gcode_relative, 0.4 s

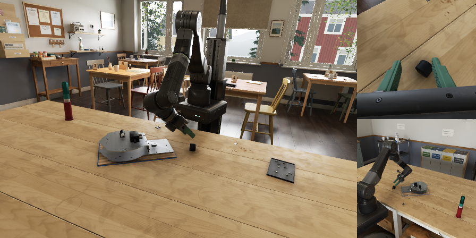R 478 176 841, -60 38 -70, 43 89 11, 51. Base. Camera 1258 608 1227, -80 -50 -34, -55 84 5

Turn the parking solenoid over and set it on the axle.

G91 G1 X5.2 Y-7.5 Z-14.9 A0.8 B7.1 C-28.3 S50.6
